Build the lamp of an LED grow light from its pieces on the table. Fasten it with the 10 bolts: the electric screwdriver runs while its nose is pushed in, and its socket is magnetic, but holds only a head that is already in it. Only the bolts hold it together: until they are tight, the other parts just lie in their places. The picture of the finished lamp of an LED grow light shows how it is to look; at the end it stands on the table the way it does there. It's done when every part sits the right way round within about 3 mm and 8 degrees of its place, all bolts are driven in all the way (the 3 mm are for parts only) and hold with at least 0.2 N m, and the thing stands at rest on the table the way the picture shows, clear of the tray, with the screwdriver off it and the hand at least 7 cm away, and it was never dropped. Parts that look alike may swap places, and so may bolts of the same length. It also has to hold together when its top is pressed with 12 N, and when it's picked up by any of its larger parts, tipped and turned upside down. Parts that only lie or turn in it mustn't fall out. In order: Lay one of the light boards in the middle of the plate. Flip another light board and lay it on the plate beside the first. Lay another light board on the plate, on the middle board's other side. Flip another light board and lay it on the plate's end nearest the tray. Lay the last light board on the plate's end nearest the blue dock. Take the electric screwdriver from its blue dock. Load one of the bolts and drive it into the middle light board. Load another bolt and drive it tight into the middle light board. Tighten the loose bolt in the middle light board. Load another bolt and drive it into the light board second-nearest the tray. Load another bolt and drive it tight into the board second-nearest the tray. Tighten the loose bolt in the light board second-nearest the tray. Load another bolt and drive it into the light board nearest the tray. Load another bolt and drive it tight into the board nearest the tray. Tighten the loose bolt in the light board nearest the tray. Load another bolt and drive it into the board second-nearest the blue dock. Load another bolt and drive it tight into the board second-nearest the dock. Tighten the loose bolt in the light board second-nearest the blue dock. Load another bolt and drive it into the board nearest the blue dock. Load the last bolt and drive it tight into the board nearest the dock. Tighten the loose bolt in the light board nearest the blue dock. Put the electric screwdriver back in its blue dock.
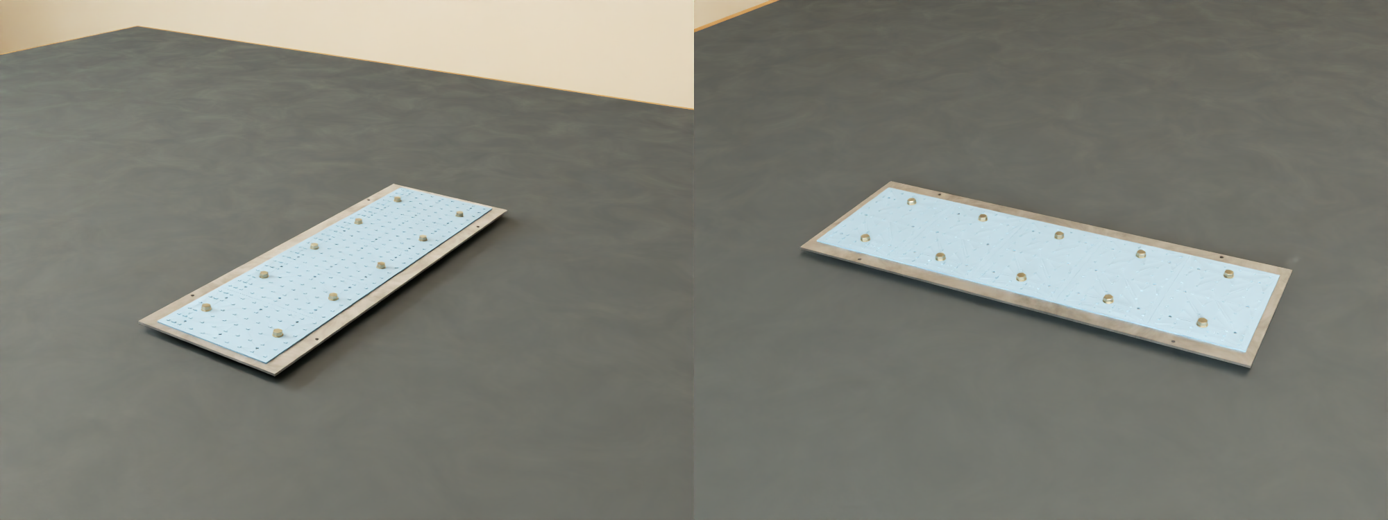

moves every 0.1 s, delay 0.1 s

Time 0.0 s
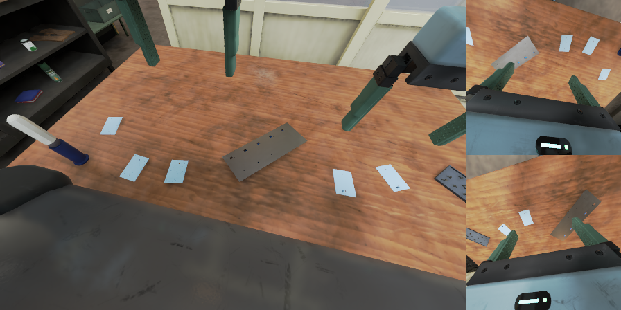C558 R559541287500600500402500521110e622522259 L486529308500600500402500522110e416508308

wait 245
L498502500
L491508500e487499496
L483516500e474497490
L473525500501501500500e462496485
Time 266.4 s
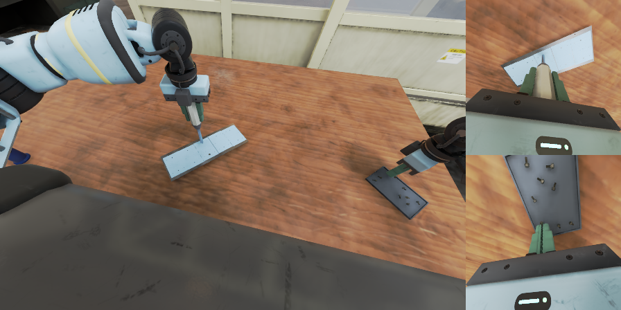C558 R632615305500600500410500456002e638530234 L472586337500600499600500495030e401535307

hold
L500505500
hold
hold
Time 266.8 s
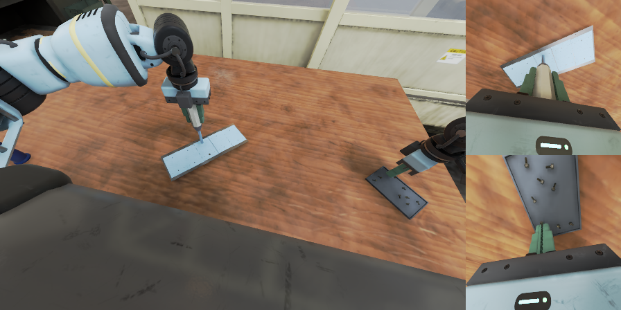C558 R632615305500600500410500456002e638530235 L472587337500600500600500495030e401535307

hold
hold
hold
hold
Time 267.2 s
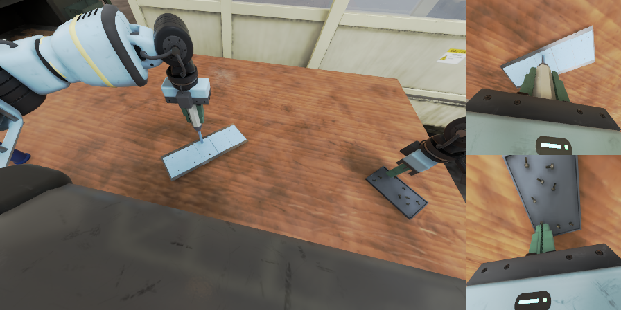C558 R632615305500600500410500456002e638530235 L472587337500600500600500495030e401535307

hold
hold
hold
hold
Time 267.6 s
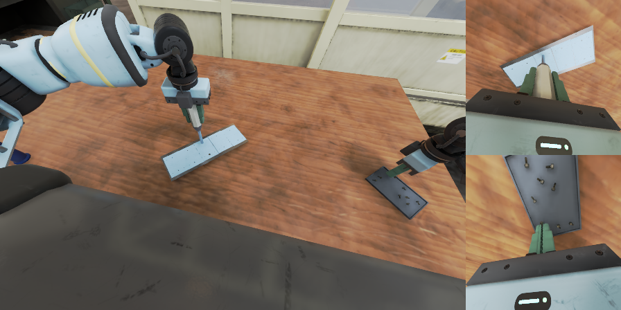C558 R632615305500600500410500456002e638530235 L472587337500600500600500495030e401536307

hold
hold
hold
hold
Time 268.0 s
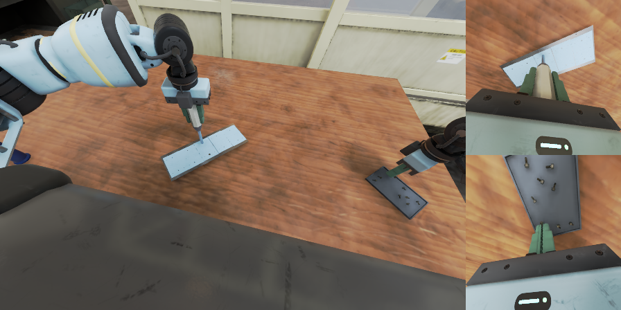C558 R632615305500600500410500456002e638530235 L472587337500600500600500495030e401536307

hold
hold
hold
hold
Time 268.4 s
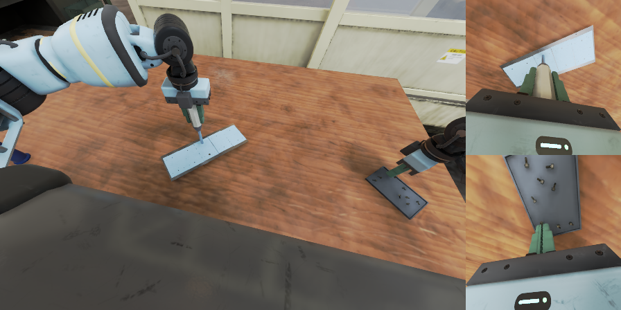C558 R632615305500600500410500456002e638530235 L472587337500600499600500495030e401536307

hold
hold
hold
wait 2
R500498501500499500500 L500503499501500500500
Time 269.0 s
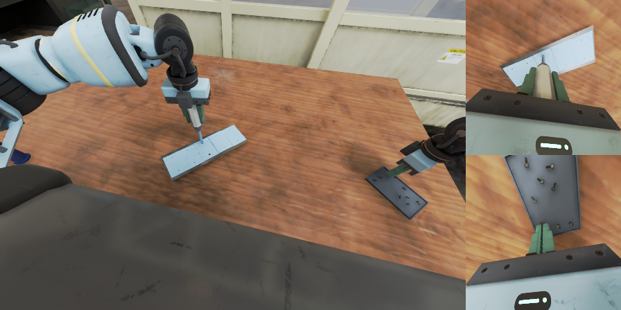C558 R632615305500600500410500456002e638530235 L472587337500600500600500495030e401536307

R499491501500495501500 L502500495505500502500
R496484501500489503500 L503499491509500504500
R489481502500480506500 L505501487512500505500
R482482503500472509500 L506503485514500506500
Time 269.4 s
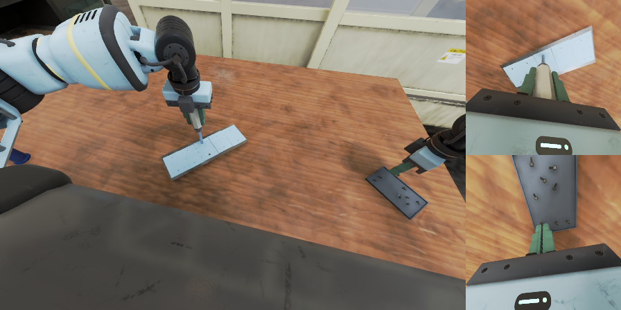C558 R630609306495600500419496441002e638528233 L473586333495599512600506496030e401534308

R477486503501468510500 L506503485515500507500
R474490503502467511500 L506504485515500507500
R471493504504467511500 L507506485515500506500
R470495504506467512500 L506506487514500506500
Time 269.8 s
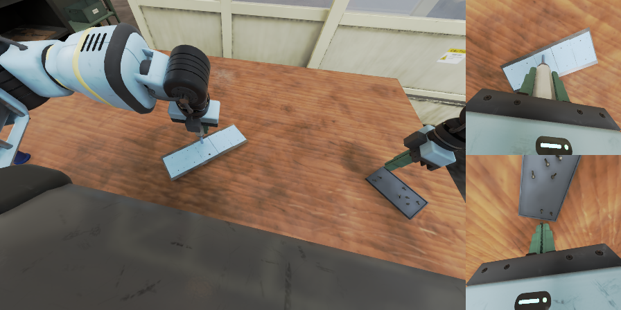C558 R621604307482598497452489413002e638529234 L476588327486594532599515498030e405533309

R469496504507467512500e497502507 L505504490511500505500e518496506
R469497504508467512500 L503501493507500503500e513491504
R469498504509468511500 L501497497503500501500e506489502
R469499503510469511500e497506508 L500494498
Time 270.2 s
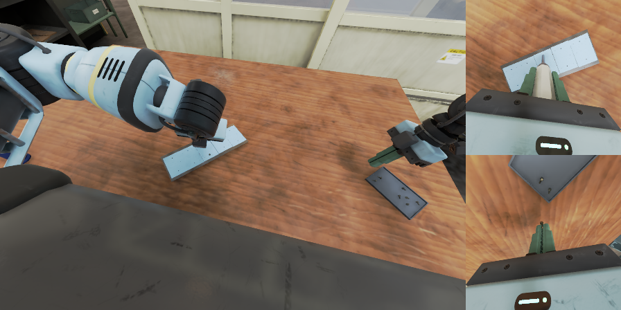C558 R605602308465593494508497400002e637531237 L478588322481587545598522500030e413530312

R468496505512469512500 L501489498
R467498505513469513500 L502487497499500499500
R468501503513470513500 L503485497497500499500
R468498504515471512500 L506480496496500499500
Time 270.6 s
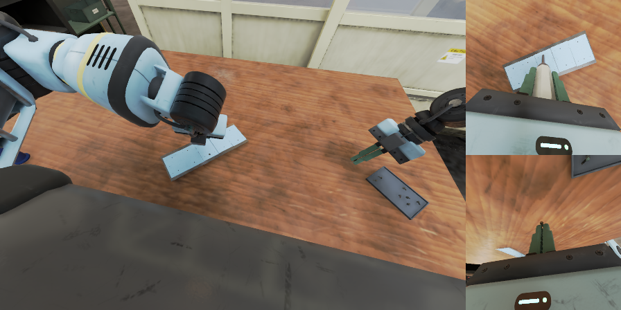C558 R593602310453588492546517413002e636534241 L478585322481588544598521500030e413528312

R467500504516473512500 L511477495494500498500
R466501504517473513500 L515475494493500497500
R467501504518473513500 L516476494492500496500e508484500
R467501504519474513500 L517478493492500496500e509479498
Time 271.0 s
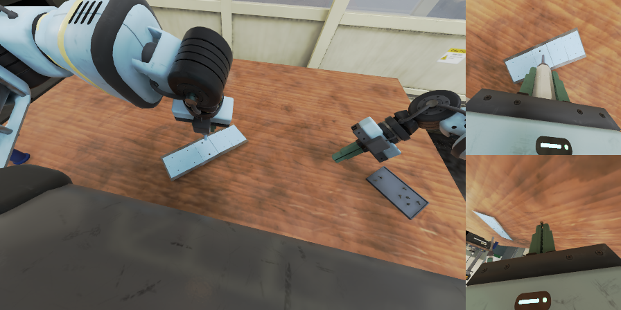C558 R576603312439579489572549451002e633541246 L484575320485593534599517498030e416523312

R466501504520475514500 L518480493492500496500e510479498
R466504502520476514500 L518482493491500497500
R466498506522477513500 L519479495492500496500
R465503504522478513500 L519485494491500497500
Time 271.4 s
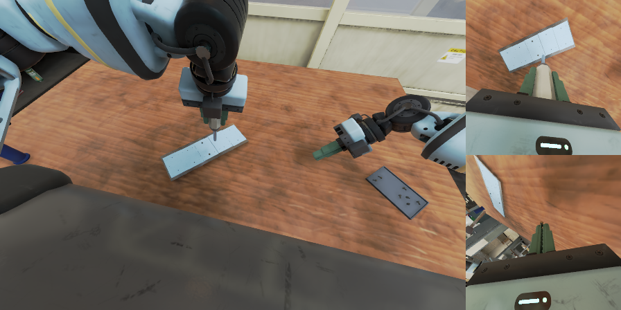C558 R561602313428568488569572497002e629548250 L492565317490597522599511496030e420516311

R465502504523479514500e490516510 L519486494491500496500
R466502504524480514500 L518488494491500496500
R465501504525481514500 L517493495491500496500
R465501503526482514500 L515498497491500496500
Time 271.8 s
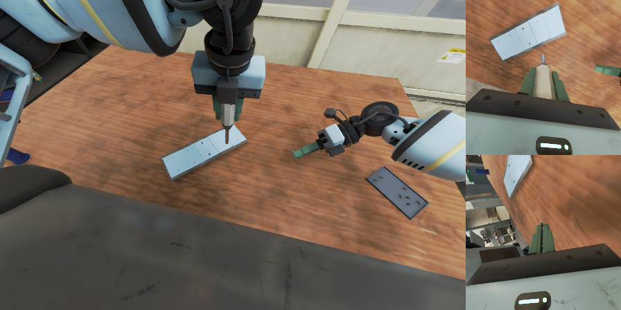C558 R548602315420558487550578537002e626553254 L499561314495599510600505496030e424515312

R465501504526483514500 L511503498493500497500
R465501504526484514500 L506507500495500498500
R465502503527485514500 L503509500
R465502502528486514500 L500507501499500499500
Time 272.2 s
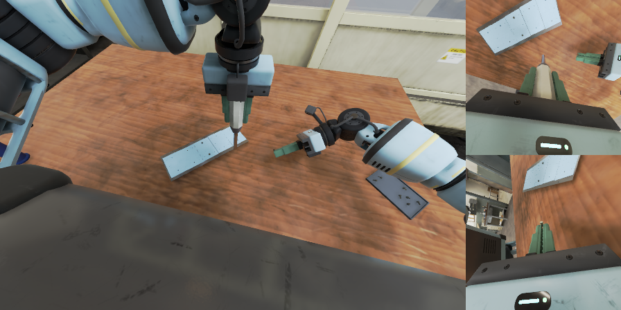C558 R533603316412546485520563575002e619563257 L503563314499600500600501495030e427518313

R465501502528487514500 L500505500
R465500501528489514500 L499503500
R464500500528490514500
R466500499526491512500 L500500500
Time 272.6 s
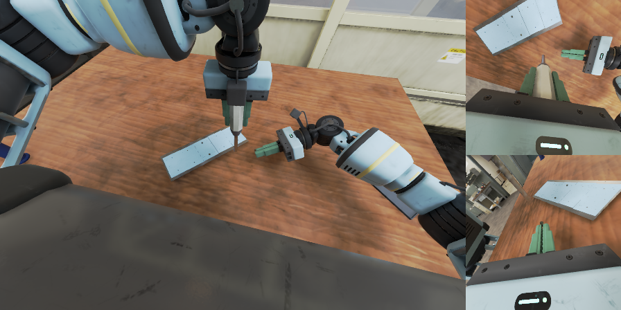C558 R518603317407532485494528596002e610574260 L503565314500600500600500495030e427520313

R470500498520494509500e482514504
R476500498513497507500
R483500498506498503500
R489500498502499501500
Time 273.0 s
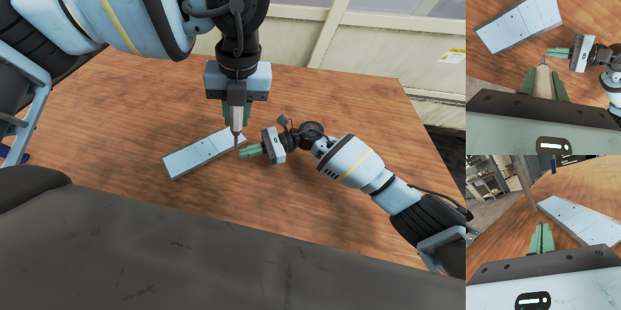C558 R506604316404524484484501599002e602581261 L503565314500600500600500495030e427520313

R495499499
R498500499
hold
hold
hold
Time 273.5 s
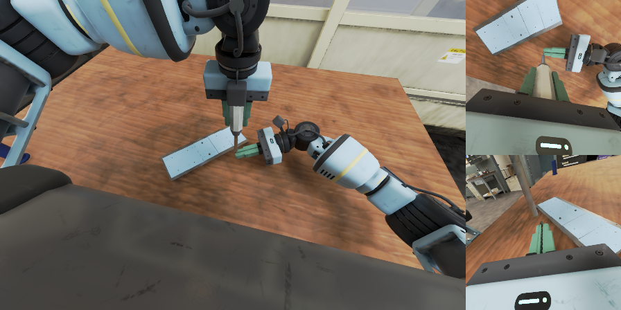C558 R504603316404524484484500599002e600582262 L503565314500600500600500495030e427520313

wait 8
R500498499
R500494497
R500490495
R500490496
hold
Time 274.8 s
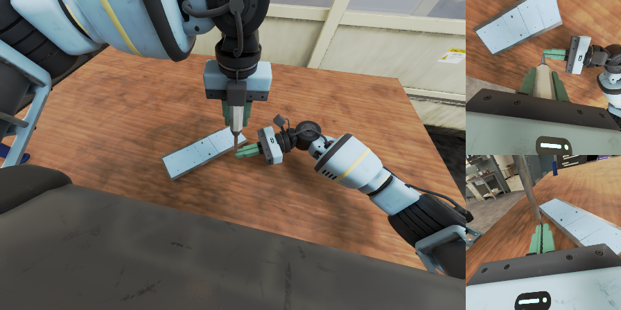C558 R503601314404524484484500599002e601581261 L503565314500600500600500495030e427520313

hold
R500500500
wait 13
R500499500
R500495500e499502499
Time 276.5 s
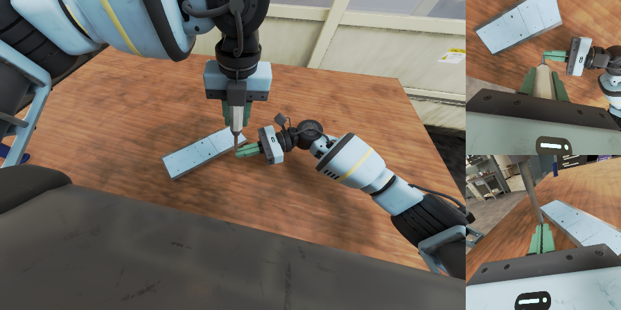C558 R504600314404524484484500599002e602581261 L503565314500600500600500495030e427520313

R500490500
R500490500
R500493500
hold
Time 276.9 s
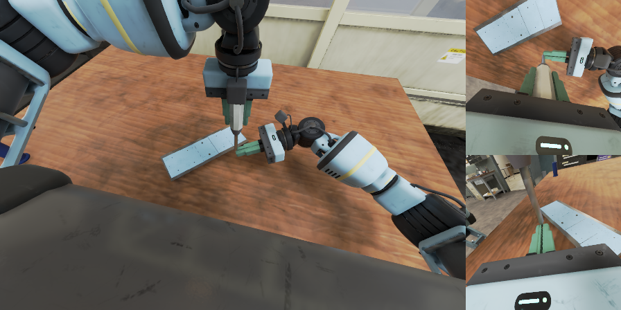C558 R504598314404525484484500599002e602581261 L503564314500600500600500495030e427520313

hold
hold
hold
hold
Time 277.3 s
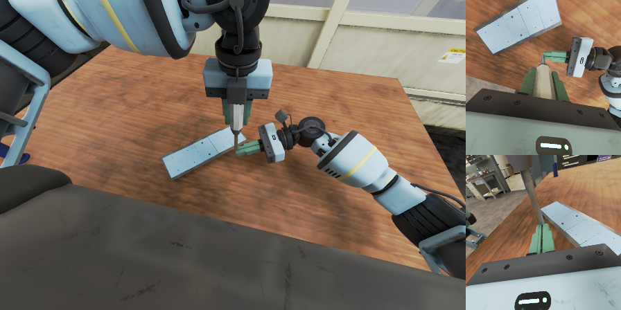C558 R504597314404525484484500599002e602581261 L503564314500600500600500495030e427520313

hold
hold
hold
hold
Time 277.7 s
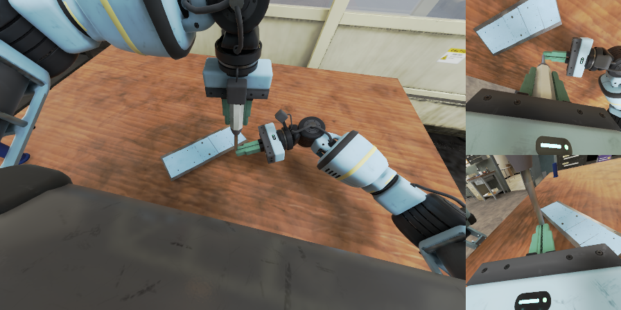C558 R504597314404525484484500599001e602581261 L503564314500600500600500495030e427520313

R500498500
hold
hold
hold
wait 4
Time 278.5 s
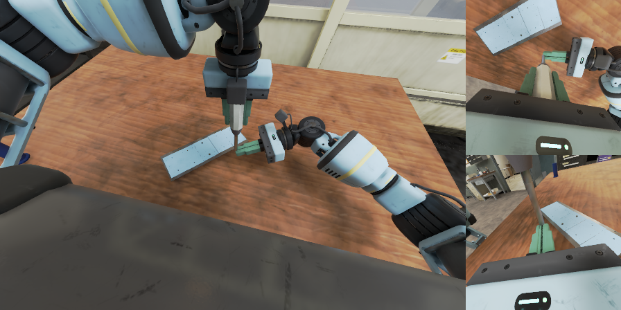C558 R504597314404524484484500599001e602581261 L503564314500600500600500495030e427520313

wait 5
R500498500500500501514
R500499500
hold
hold
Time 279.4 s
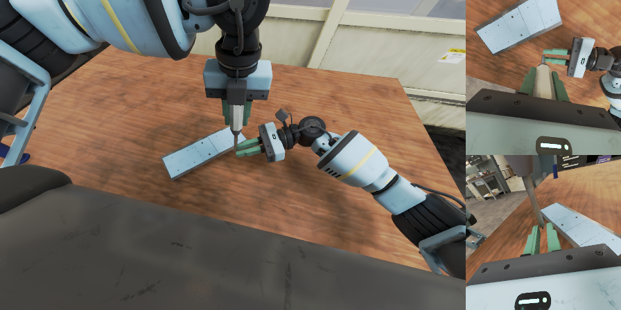C558 R504596314404524484484500599015e602581261 L503565314500600500600500495030e427520313

hold
R505504500 L500496500
R513508502500500499500 L500491500
R527511502499500496500 L499488502
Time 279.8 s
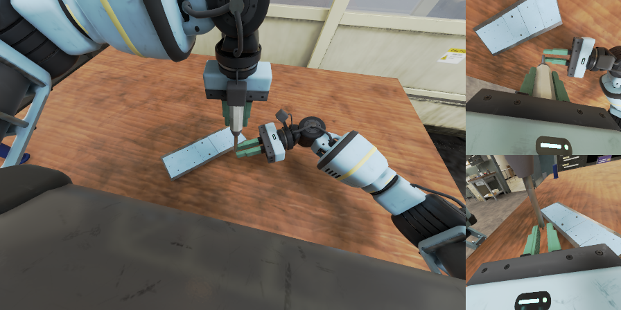C558 R505598314404524484484500599015e603581260 L503564314500600500600500495030e427520313

R540512501499501491500 L497487505
R550511498498502488500 L492490511
R553507493498501486500 L488496519e489498498
R554504490498501485500 L485502524
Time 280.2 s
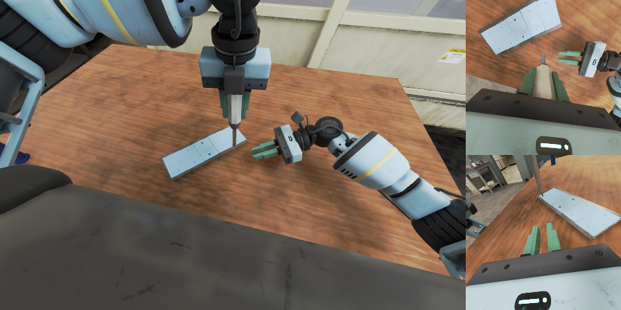C558 R523602314408536485486504599015e614575255 L501560318500600500600500495030e424518313

R553502489498502485494 L484506524
R552501487498502485500 L484509524
R552499486498502485500e526474480 L485510524
R553499486499502485500 L485512524
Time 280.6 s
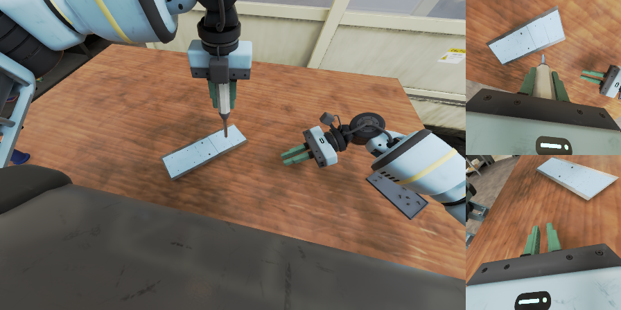C558 R544603310417554486490509599015e624568249 L495563327500600500600500495030e420520312

R553497486499502485500 L484514524
R552496485498503485504 L485516523
R553496485498503485500 L486518522
R554497485499503485500 L490517519500500500500
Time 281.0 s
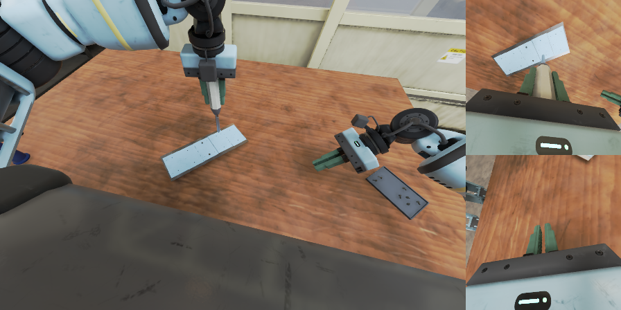C558 R567602304430571489496512599008e633557239 L488569338500600500600500495030e416525312

R553497486500503485500 L493516513
R554497486500503485500e511481477 L496513508
R556497486499504485500 L498512504
R556498486500504484500 L499510502
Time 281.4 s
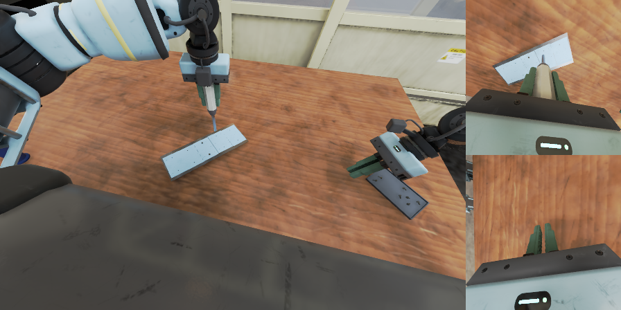C558 R593600297450586492505512599008e640548226 L485577344500600500600500495030e415529312

R555499485500504484500 L499508500
R554500484500504484500 L500504500
R554502484501505483500 L501501500
R553506485501505483500
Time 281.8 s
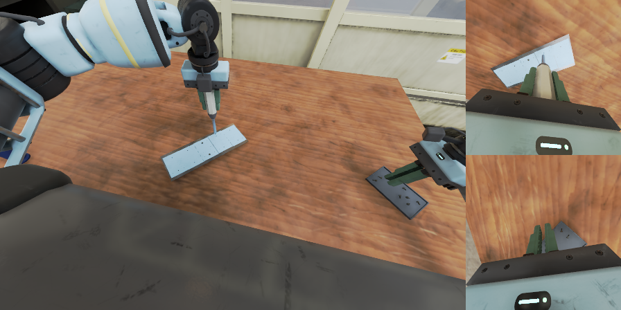C558 R614600291468595494513510599008e642545218 L485581344500600500600500495030e414530312

R552511486501506482500
R542516490502505484500
R529521493502504487500
R515522496501502491500
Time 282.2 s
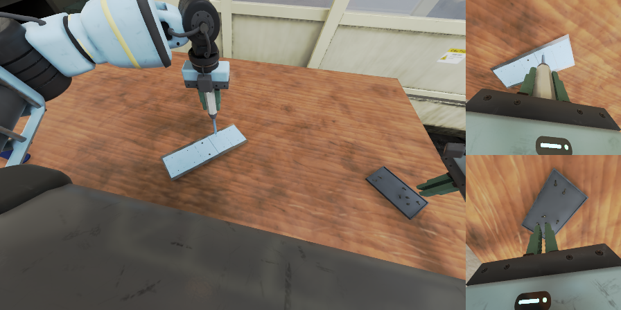C558 R637606285495600499524502597008e643543209 L485581344500600500600500495030e415531312

R506518499
R501511500
R500505500
hold
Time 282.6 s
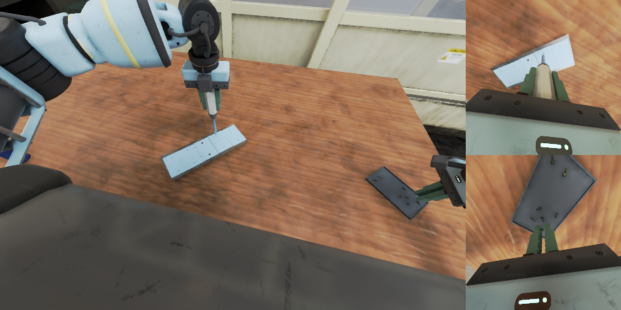C558 R640612285500600499525501597008e643544209 L485581344500600500600500495030e415530312

hold
hold
hold
hold
hold
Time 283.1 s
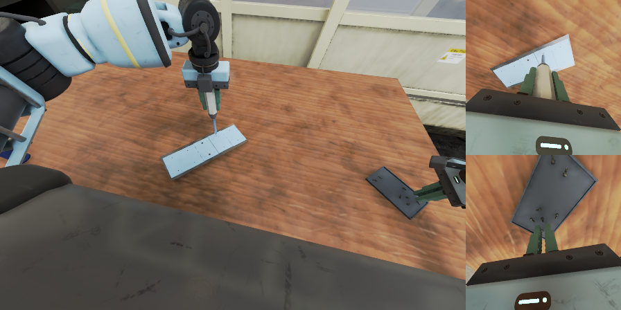C558 R640612285500600499525501597008e643544209 L485581344500600500600500495030e415530312

hold
hold
hold
hold
hold
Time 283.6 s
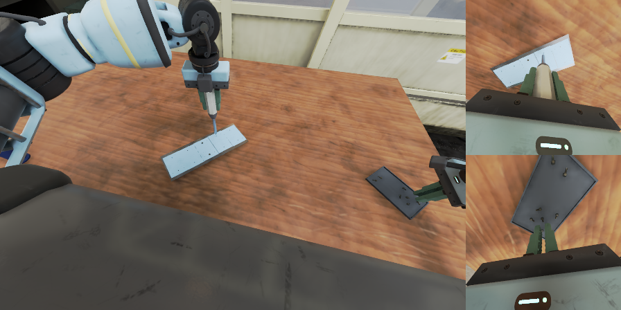C558 R640612285500600499525501597008e643544209 L485581344500600500600500495030e415530312

hold
hold
hold
hold
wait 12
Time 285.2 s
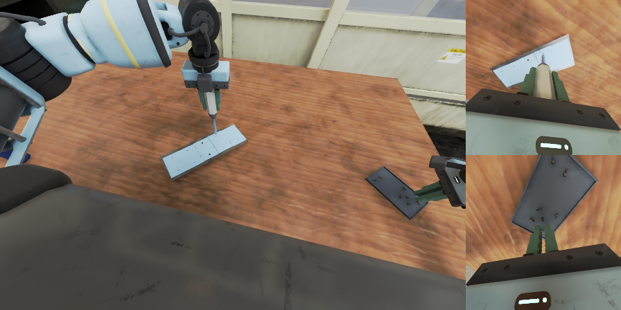C558 R640612285500600499525501597008e643544209 L485581344500600500600500495030e415530312

hold
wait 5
R500502500
R499507500500501500500
R499511500
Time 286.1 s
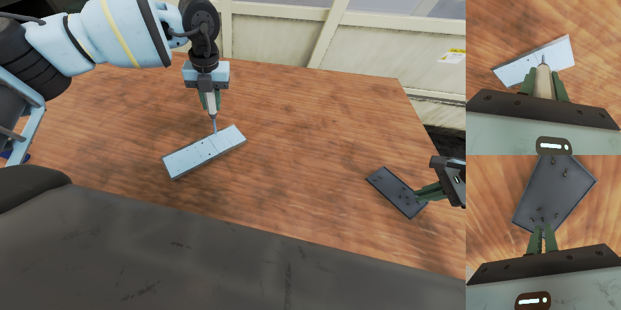C558 R640613285500600499525501597008e643544209 L485581344500600500600500495030e415530312

R500510501
R500507501
R500505500
R500503500
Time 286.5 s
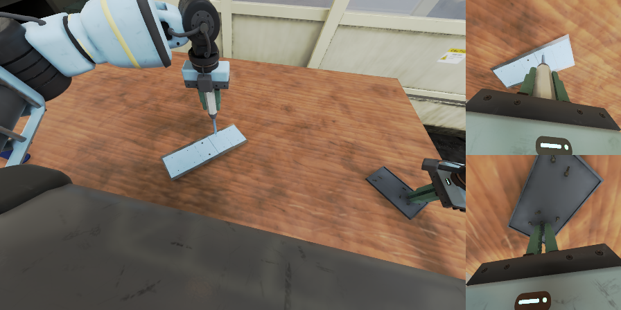C558 R640617285500600499526501597008e643545210 L485581344500600500600500495030e415530312

hold
hold
hold
hold
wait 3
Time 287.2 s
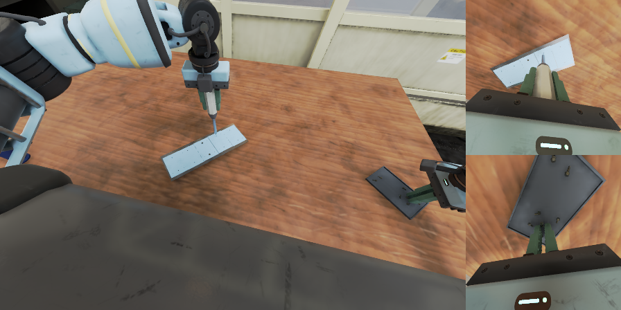C558 R640617285500600499526501597008e643546210 L485581344500600500600500495030e415530312

hold
hold
hold
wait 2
R500501500500500500492
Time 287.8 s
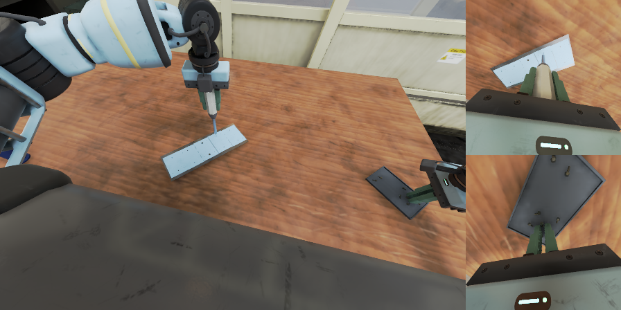C558 R640617285500600499526501597008e643546210 L485581344500600500600500495030e415530312

hold
hold
hold
hold
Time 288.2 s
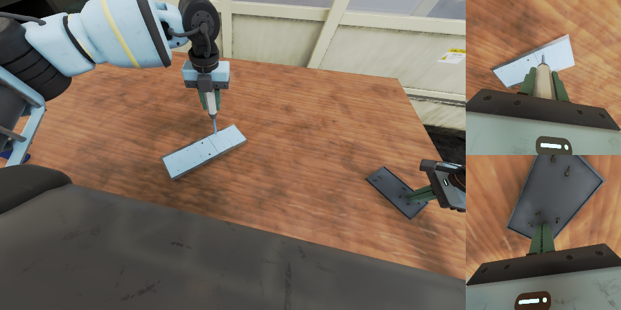C558 R640618285500600499526501597001e643546210 L485581344500600500600500495030e415530312

R500499500
R500497500
R499494501
R499492501
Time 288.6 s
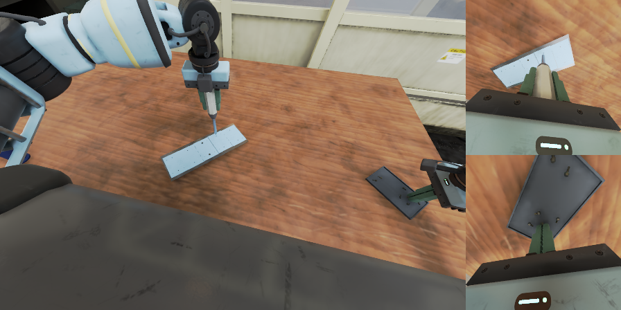C558 R640617285500600499526501597002e643546210 L485581344500600500600500495030e415530312

R500493500
hold
hold
R500500500
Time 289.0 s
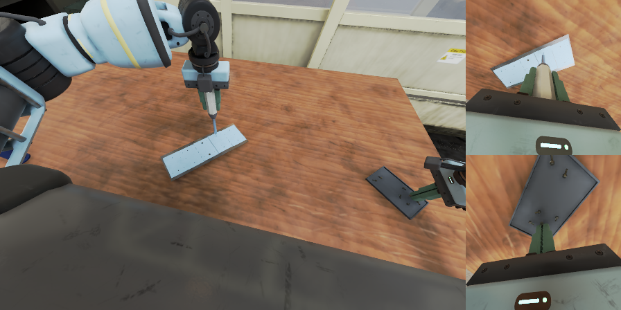C558 R640615285500600499526501597002e643545210 L485581344500600500600500495030e415530312

hold
hold
hold
hold
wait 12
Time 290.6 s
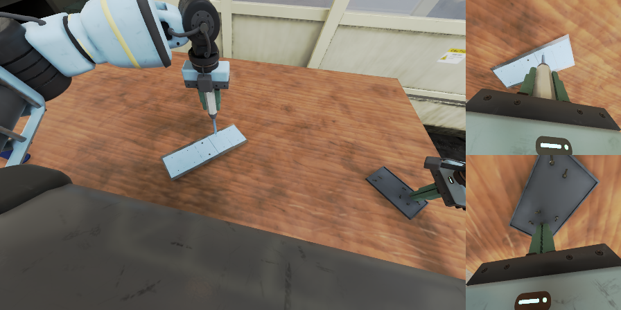C558 R640615285500600499526501597002e643545210 L485581344500600500600500495030e415530312

hold
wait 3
L500502500
L500506502
L500508503
